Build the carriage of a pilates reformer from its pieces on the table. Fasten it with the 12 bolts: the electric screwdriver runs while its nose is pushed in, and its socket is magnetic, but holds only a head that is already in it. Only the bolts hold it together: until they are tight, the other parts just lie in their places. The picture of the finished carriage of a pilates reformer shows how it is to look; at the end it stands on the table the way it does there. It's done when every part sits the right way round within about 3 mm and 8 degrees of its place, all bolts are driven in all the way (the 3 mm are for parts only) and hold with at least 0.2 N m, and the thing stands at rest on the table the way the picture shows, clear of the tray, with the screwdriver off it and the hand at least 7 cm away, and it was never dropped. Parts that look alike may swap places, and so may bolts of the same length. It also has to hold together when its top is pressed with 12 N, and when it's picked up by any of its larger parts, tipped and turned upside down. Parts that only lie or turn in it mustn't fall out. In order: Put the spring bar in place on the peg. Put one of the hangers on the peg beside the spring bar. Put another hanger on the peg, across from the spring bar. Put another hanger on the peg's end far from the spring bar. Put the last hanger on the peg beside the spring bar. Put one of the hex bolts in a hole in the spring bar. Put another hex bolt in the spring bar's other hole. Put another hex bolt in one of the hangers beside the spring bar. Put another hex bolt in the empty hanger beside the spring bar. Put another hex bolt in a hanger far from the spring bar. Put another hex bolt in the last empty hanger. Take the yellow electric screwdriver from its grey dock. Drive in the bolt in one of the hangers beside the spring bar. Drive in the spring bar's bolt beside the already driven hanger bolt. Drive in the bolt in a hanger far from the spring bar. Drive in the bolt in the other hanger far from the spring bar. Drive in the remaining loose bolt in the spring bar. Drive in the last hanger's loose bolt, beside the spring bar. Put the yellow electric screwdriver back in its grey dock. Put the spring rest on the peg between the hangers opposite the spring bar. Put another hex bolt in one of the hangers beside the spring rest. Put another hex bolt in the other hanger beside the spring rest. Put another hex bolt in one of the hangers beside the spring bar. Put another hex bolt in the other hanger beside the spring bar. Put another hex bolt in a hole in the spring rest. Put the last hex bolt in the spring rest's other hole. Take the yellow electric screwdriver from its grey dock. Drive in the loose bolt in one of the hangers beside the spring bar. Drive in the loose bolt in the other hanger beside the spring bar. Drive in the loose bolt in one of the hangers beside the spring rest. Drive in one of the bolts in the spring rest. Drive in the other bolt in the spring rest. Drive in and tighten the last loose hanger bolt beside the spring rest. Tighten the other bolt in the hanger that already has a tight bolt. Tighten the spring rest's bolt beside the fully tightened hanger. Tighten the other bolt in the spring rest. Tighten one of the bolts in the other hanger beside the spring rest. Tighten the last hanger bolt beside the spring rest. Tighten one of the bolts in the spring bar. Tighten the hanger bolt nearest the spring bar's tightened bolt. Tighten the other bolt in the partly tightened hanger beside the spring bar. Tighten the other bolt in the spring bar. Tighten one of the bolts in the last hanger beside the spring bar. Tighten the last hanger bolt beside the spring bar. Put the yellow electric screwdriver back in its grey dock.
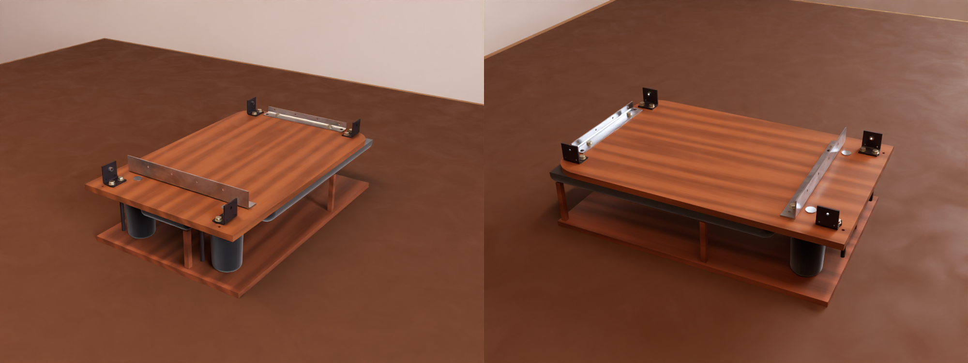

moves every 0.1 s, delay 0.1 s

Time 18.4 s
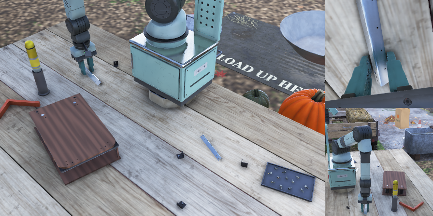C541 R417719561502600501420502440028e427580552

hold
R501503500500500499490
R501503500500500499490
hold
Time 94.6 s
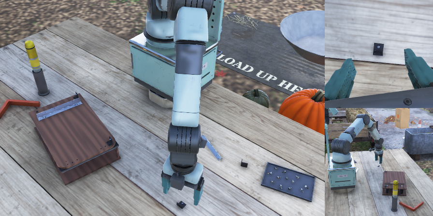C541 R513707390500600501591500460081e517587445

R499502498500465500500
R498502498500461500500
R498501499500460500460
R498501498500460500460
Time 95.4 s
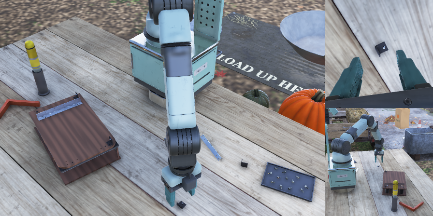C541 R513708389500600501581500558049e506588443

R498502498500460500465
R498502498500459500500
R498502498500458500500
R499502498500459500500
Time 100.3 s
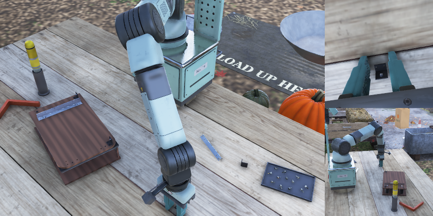C541 R509719386500600500426500567032e488603440

R505500506
R504500505
R502500503
R501500501
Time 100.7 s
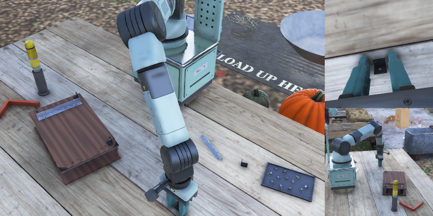C541 R511719388500600500426500567032e489601440

hold
hold
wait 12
R500500500500500500468
hold
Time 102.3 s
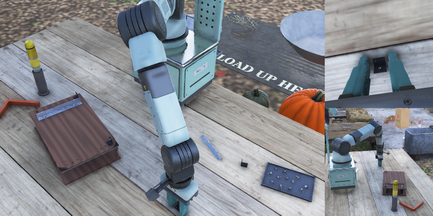C541 R511719388500600500426500567032e489601440

hold
hold
R500498500
R500495501500501500500
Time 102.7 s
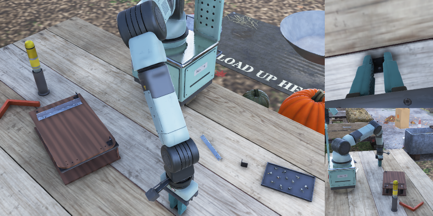C541 R511719388500600500426500567019e489601440

R498488501500505500500
R495478502500513500500
R491466503500523500500
R488458504500532500500
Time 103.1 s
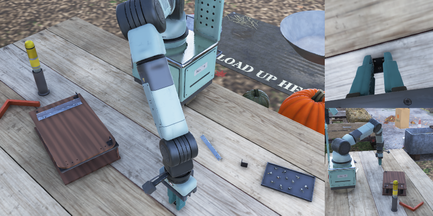C541 R510712389500600500435500576019e489597442

R487453504500538500500
R487452504500541500500
R486454505500541500500
R482458506501541500500
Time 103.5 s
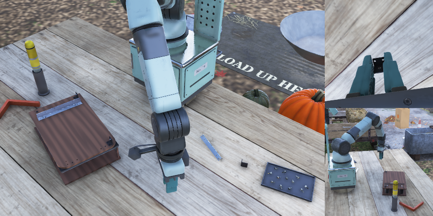C541 R505693390500600499483501598019e489581448

R476464508501541500500
R468475510501541500500
R460484513500541500500
R456492516500541500500
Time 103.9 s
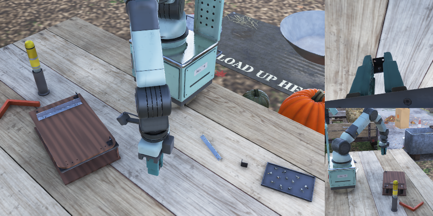C541 R494680394499600500540500592019e489570456

R453495517500542500500e493489511
R452497518500541500500
R451498517500541500500
R450500517500541500500
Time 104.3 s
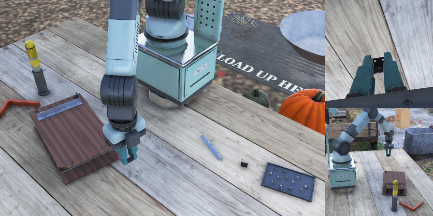C541 R474678401500600500584500554019e485565460

R454501515500540500500
R453502516500540500500
R453504517500540500500
R453506518500541500500
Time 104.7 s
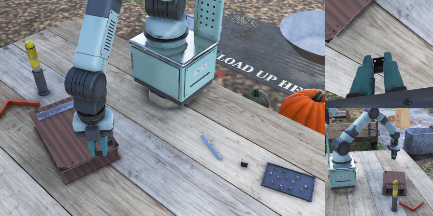C541 R455679407500600500600500499019e480564463

R454510517500542500500
R460517514500540500500
R463524512500539500500
R470529510500536500500
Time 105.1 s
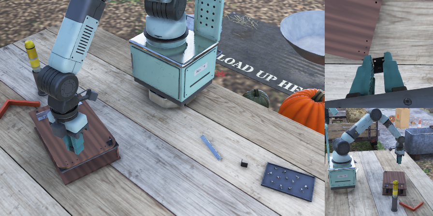C541 R437684414501600501582500443019e474568462

R478527507500530501500
R486521505500520501500
R493512502500510500500
R497506501
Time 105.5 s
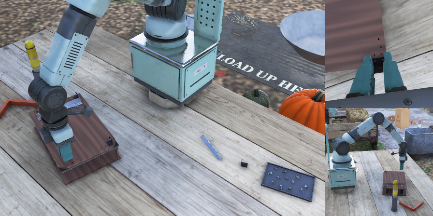C541 R429694416500600500556500417019e469576458

hold
hold
hold
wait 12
R500503500
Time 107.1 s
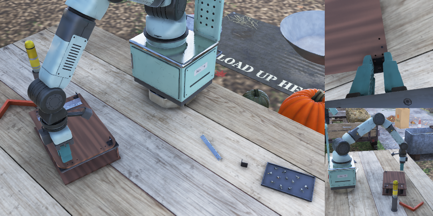C541 R429695416501600501555500417019e469577457

R500509500
R499512500
R499511500
R500508500499500500500
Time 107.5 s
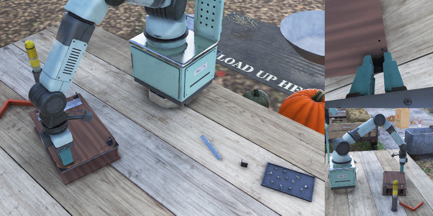C541 R428698416501600501555500417019e468579456

R500505499
R500503500
hold
R500501500
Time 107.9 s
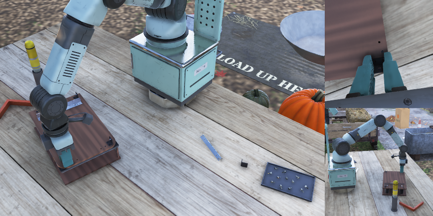C541 R428700416501600500555499417019e467581456

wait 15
R500501500500500500514
R500501500500500500508
hold
hold
R500499500
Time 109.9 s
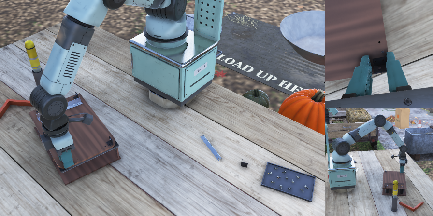C541 R428700416501600500555500417027e467581456

R500496500
R501491500
R501486500
R504483499500499500500
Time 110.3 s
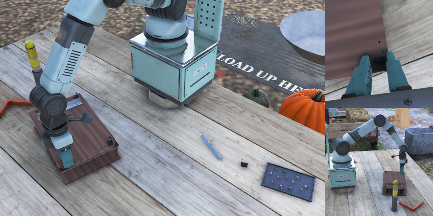C541 R428699416501600500555500417027e467580456

R513484496500497500500
R524488492500494500500
R538493488500490500500
R546497486501488500540
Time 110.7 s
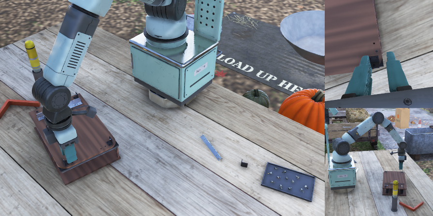C541 R434693415501600500559499419027e471575458

R551500485501488500540
R553501486500488500540
R554502488500487500535
R555503490500487500500
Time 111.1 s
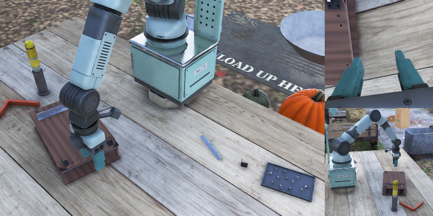C541 R453692409500600500571500430060e482572455

R556503492500487500500
R556503493500488500500
R555503495500488500500
R557504498500487500500
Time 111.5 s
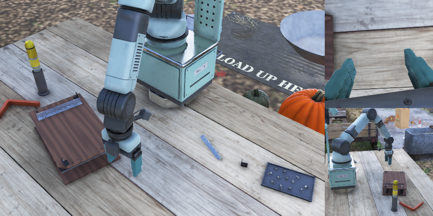C541 R476693406500600500583500444080e494571454

R557503500500487500500
R556503503500487500500
R555504505500487500500
R554506508500487500500
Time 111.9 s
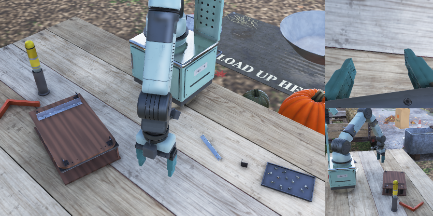C541 R499695405500600500592500460080e507570454

R552507511501488499500
R552507513501488499500
R553508516500487500500
R553510518500487500500
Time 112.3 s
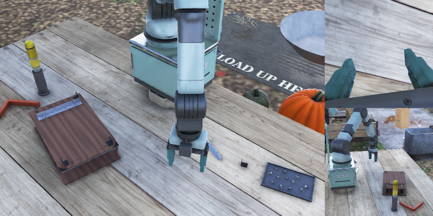C541 R520697410500600501597500477080e518570455

R550511518500488500500
R551511519500488500500
R550511521500487500500
R548511521500487500500
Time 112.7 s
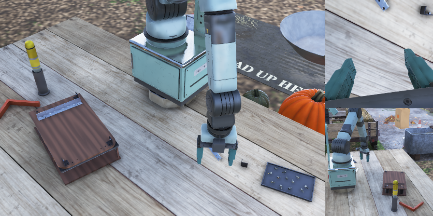C541 R542701417499600501600501494080e531572457

R545509521500488500500
R541508520500490500500
R532507517500492499500
R519504511500495499500
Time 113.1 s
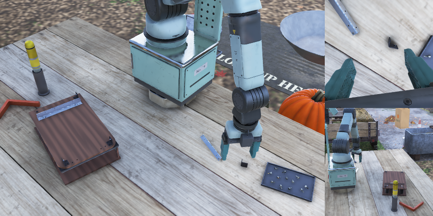C541 R560705426499600501599501512080e544575461

R509501506
hold
R500500500
hold
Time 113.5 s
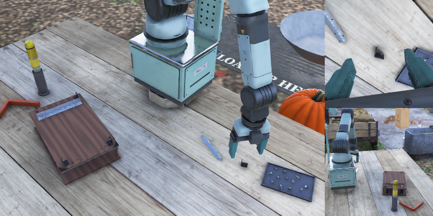C541 R565706429500600501599500516080e546575463

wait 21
R500500500500498501500
R500500500501494503500
R501501499503487506500
R501501497505477510500
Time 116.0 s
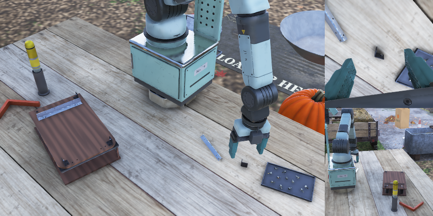C541 R565706429498600501598502519080e547576463

R501502496508469513460
R502502496511465514460
R502502496513464514460
R502502496515464514460
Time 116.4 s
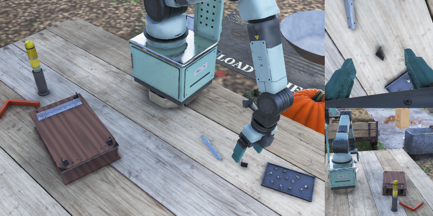C541 R566707428480598508582512557077e552582462

R502503496516466513460
R502506497516471511464
R501509497514477508500
R501513499510486505500
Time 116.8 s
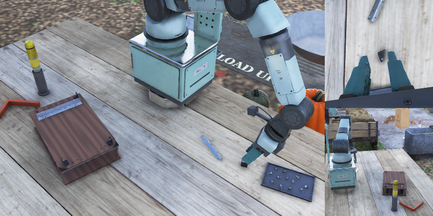C541 R567708426458590514544507589024e557593459

R500515499505493503500
R500514500
R500511500
R500508500
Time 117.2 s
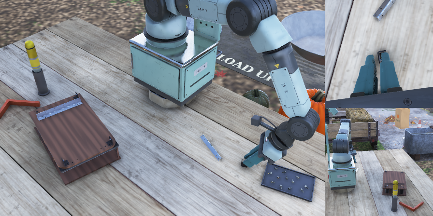C541 R567714426451586516531500595012e559602458

R501505500
R500502500
hold
R500500500
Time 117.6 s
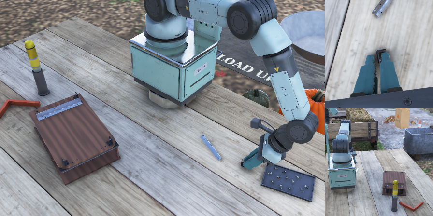C541 R567716426451586516531500595012e559604457

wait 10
R500500500500500500488
hold
hold
hold
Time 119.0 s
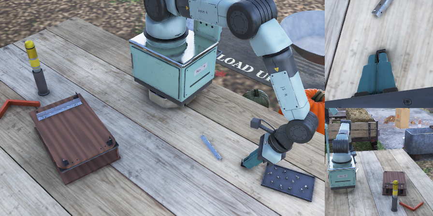C541 R567716426452586516531500595001e559604457

hold
R499499500500500499500
R499497501500500498500
R499495501501499494500
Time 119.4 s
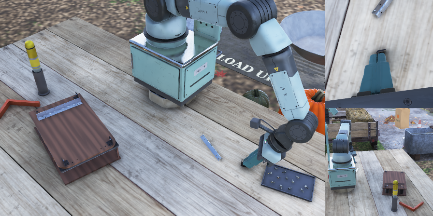C541 R567716426452586516531500595000e559604457

R500494501502497489500
R499494500502495483500
R499496500503494478500
R499497500503494475500
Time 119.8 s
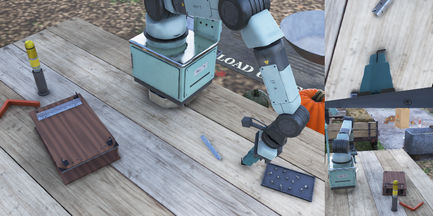C541 R566714426468593516526492596000e553596455

R499497500502493474500
R499497500501493474500
R499497499500493474500
R499498500500493474500
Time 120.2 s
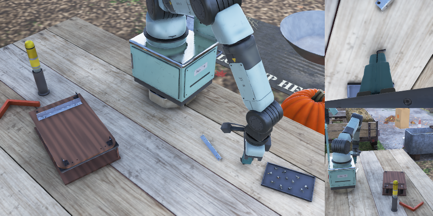C541 R566713426501599517512483598000e533588448

R499499500499493474500
R499501501498494475500
R499501500498494474500
R499502500497494474500
